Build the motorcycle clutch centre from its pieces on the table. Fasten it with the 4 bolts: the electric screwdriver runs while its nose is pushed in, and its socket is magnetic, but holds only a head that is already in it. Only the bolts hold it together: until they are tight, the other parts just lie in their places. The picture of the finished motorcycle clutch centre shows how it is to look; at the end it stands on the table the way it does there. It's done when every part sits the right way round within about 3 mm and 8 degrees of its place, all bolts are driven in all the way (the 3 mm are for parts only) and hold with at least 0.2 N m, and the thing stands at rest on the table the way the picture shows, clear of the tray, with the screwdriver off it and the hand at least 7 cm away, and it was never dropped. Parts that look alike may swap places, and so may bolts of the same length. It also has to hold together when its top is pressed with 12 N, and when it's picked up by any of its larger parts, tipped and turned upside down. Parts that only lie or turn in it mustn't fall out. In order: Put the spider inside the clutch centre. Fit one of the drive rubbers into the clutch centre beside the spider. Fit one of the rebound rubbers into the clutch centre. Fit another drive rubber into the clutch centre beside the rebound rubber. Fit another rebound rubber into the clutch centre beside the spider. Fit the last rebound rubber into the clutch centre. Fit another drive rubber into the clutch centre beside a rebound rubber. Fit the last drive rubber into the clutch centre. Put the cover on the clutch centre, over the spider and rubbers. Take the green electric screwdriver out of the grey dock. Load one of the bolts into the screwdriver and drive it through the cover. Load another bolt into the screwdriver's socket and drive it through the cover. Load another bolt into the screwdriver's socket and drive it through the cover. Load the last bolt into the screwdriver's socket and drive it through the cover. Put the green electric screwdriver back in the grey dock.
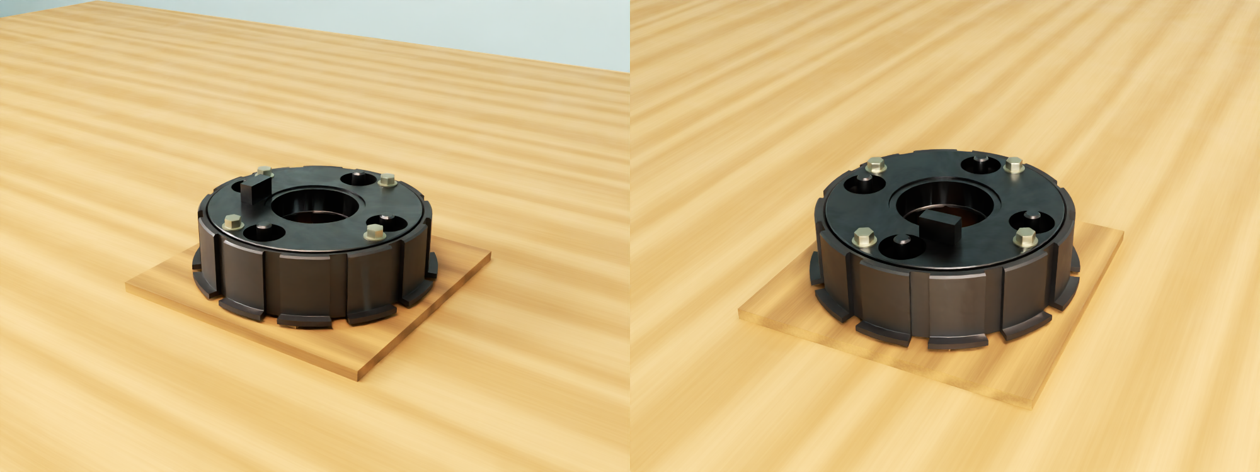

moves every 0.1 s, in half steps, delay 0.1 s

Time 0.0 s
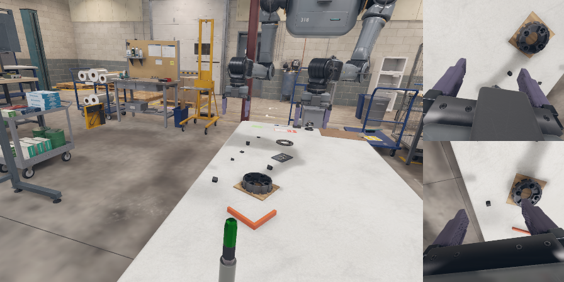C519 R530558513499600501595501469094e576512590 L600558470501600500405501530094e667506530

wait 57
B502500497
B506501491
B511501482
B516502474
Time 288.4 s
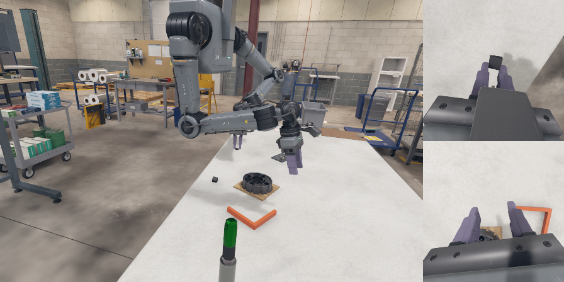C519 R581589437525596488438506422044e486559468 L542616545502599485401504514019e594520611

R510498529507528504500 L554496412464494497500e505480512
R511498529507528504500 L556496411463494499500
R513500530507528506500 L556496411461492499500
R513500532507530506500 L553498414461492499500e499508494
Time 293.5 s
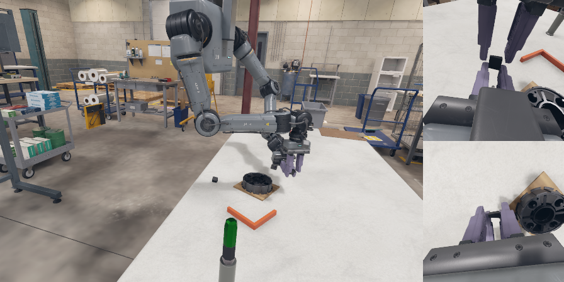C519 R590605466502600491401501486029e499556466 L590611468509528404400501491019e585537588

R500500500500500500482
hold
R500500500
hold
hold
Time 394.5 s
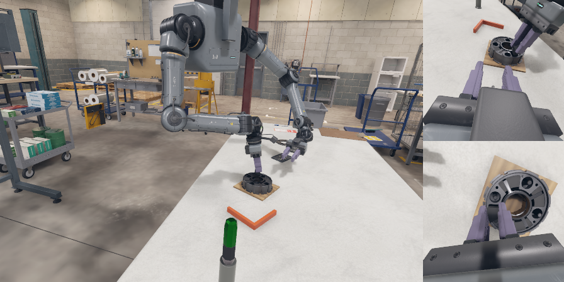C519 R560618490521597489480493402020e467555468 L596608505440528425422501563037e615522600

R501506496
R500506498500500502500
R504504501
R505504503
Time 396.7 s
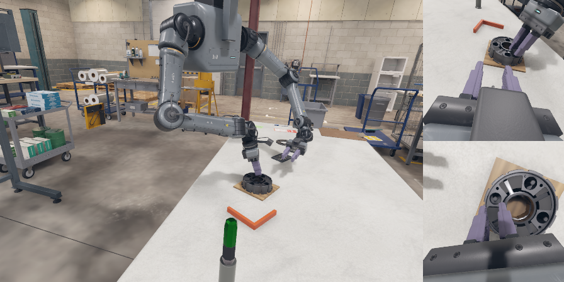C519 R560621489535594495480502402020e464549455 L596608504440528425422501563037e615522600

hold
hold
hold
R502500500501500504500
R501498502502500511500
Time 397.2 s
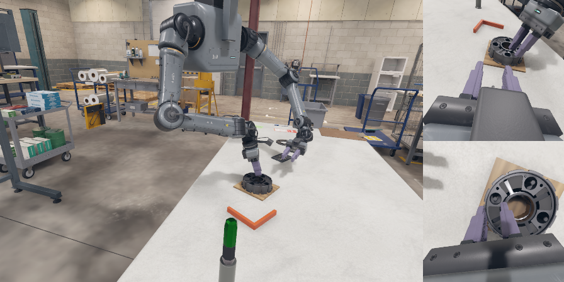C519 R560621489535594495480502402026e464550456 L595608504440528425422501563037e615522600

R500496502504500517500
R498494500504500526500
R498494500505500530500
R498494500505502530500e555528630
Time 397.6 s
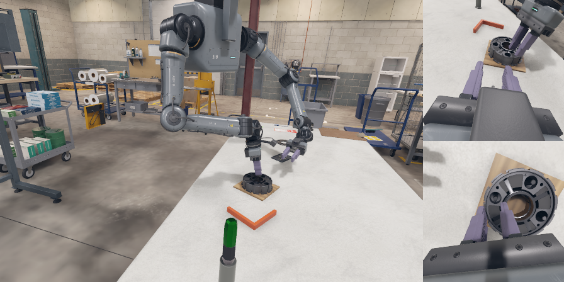C519 R560620489523597497480502402026e467554467 L595608504440528425422501563037e615522600

R496494499504502528500
R493496503503500521474
R496498501501500513500
R498500500499500506500
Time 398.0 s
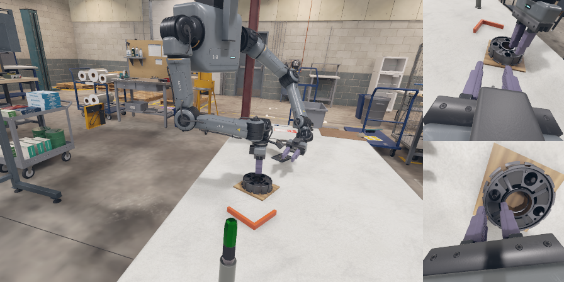C519 R559618490503600502479502402026e479558492 L596608505440528425422501563037e615522601

R500502500
R500504500
R500506500
R500508500
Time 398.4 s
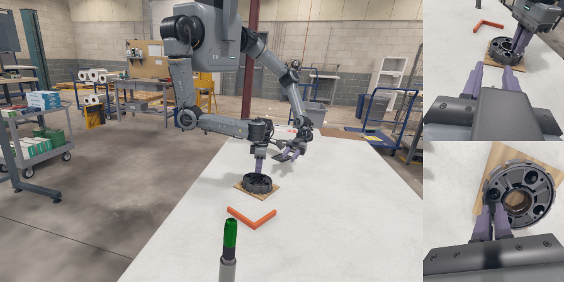C519 R559619490502600501479501402004e480558492 L596608504440528425422501563037e615522601

R500508500
R500508500
R500510500e494500490
R500512500
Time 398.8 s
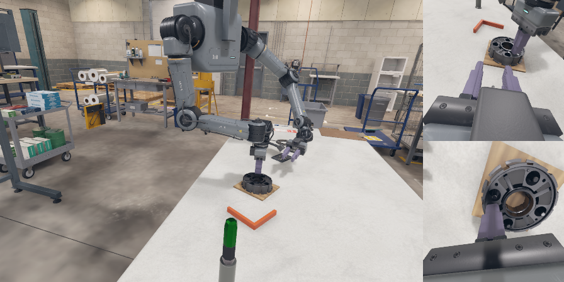C519 R559621490502600501479501402000e479558489 L596608504440528425422501563037e615522601

R500512502
R500510500
R502508499
hold
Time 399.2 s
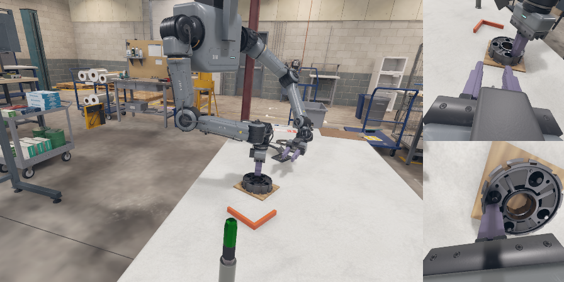C519 R559623490502600501479501402000e479558486 L595608504440528425422501563037e615522601

R500506498500500500500
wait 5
R502504499
R502502499
R502496499
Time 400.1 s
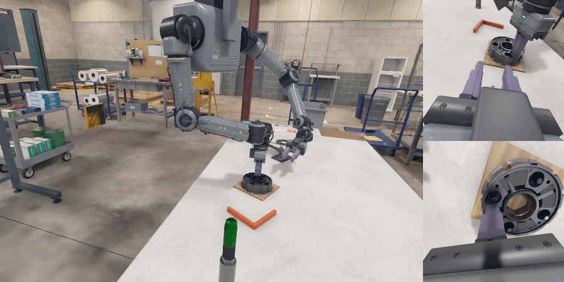C519 R559623490501600501479501402000e479558487 L595608504440528425422501563037e615522601

R502486499
R500474500500500500540
R500466502500500500540
R500462502500500500540e499498557
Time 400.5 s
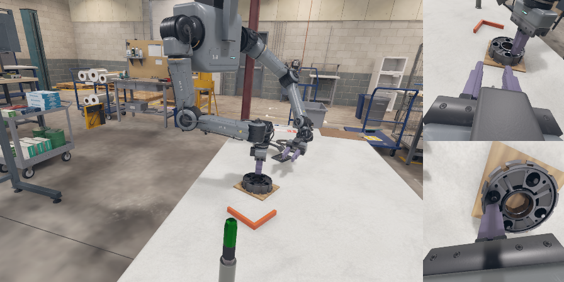C519 R559620489501600501479501402000e479558491 L596608504440528425422501563037e615522601

R500456500500500500540
R499458498500500502540e498496551
R500466498500500502530
R498474500e495498521
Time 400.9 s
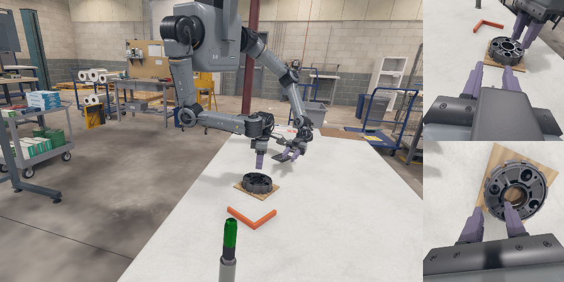C519 R559611489501600501479502402045e479557504 L596608505440528425422501563037e615522600

R500482500
R498492500
hold
hold
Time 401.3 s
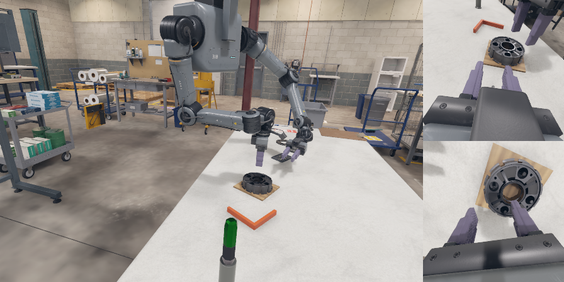C519 R559607489501600501479501402060e479557507 L596608504440528425422501563037e615522600

hold
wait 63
B500503501
B500509503
B500517505
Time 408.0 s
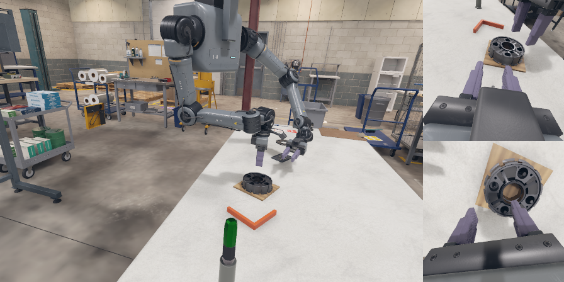C519 R560607490501600501480501402060e480557508 L596608506440528425422501563037e615522602

B500526507
B500534510
B501541512
B501548514
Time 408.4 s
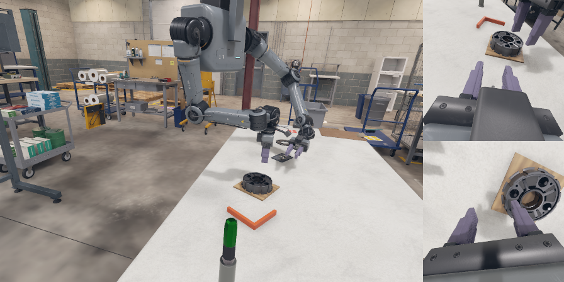C519 R570607503501600501482501402060e490557519 L607608519442528423420501560037e623522616

B500554515
B500559517
B500563519
B500566520
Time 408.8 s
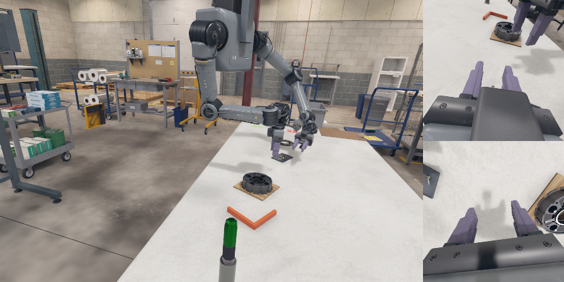C519 R589607527501600501488501401060e508557538 L624608545446528421417501556037e635522642

B499568520
B499569520
B500570520
B500569520
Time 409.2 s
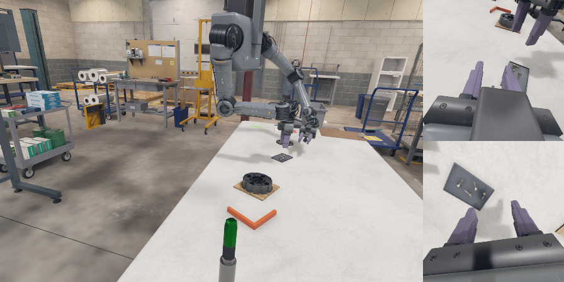C519 R609607556501600501494501400060e528557562 L643608577451528417414501551037e648522674

B500567520
B500564519
B500561518
B500556516
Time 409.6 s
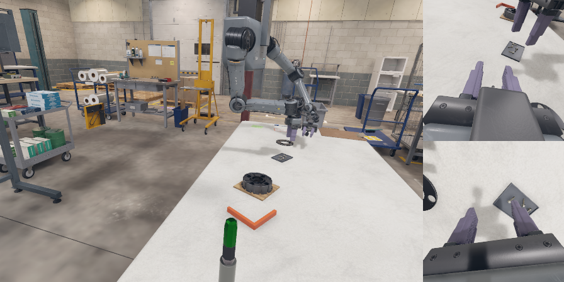C519 R627607585501600501500501400060e545557586 L660608608456528415411501546037e659522705

B500551515
B500545513
B500538511
B500530509
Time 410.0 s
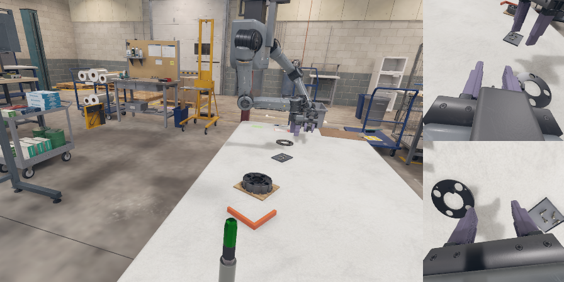C519 R638607606500600501504501400060e556557604 L670608630460528413409501542037e665522727

B501522507
B501514504
hold
hold
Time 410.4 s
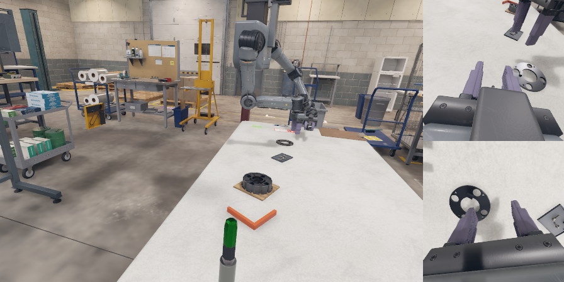C519 R642607613501600501505501400060e560557610 L673608637461528412409501541037e667522735

hold
hold
R501498502500500498500
hold
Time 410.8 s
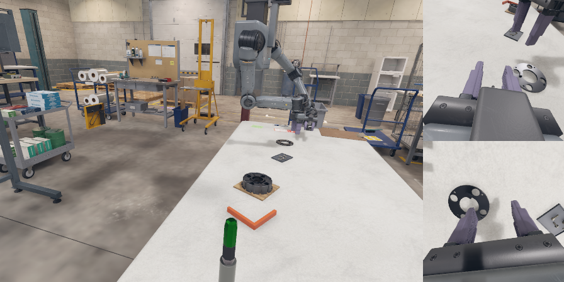C519 R642607613501600501505501400060e559557609 L673608637461528412409501541037e667522734

R500500500
hold
hold
hold
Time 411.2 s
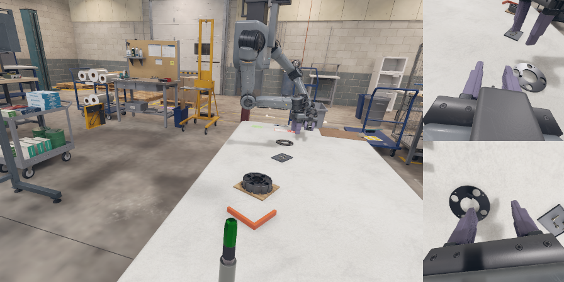C519 R642607613501600501505501400060e559557609 L673608637461528412409501541037e667522734

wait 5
R500500500500502500500
R500500502500504500500
R500500502500510500490
R501500504500516500500
